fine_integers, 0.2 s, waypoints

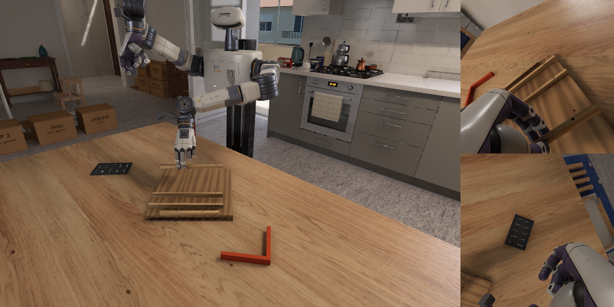R 629 -111 405, -5 51 -86, 23 -83 -51, 20, tips 17 22 106, 17 71 108, 7 43 74, -10 40 66, -21 39 60. L 682 90 81, 1 1 -100, -89 -45 -1, 1, tips 15 -39 125, 24 -55 126, 6 -55 125, -10 -43 56, -21 -41 51. Base. Camera 1431 634 564, -82 -38 -43, -42 91 1
62884,-11110,40467,-25831,-3158,-233,1963,1654,2247,10650,1705,7085,10763,651,4335,7435,-1017,4044,6589,-2146,3898,5990,68186,8969,8130,-26689,16405,-72,143,1463,-3863,12470,2421,-5477,12555,582,-5535,12507,-1025,-4308,5612,-2136,-4143,5129,0,0,0

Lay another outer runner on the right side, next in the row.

62934,-11102,40436,-25825,-3155,-226,2000,1645,2228,10649,1705,7100,10769,653,4344,7369,-1015,4043,6598,-2137,3899,5999,71162,10489,5690,-26621,16113,-197,0,1664,-5322,11974,2254,-4783,12290,585,-4858,12241,-1036,-4334,5596,-2099,-4141,5131,-1,-1,0
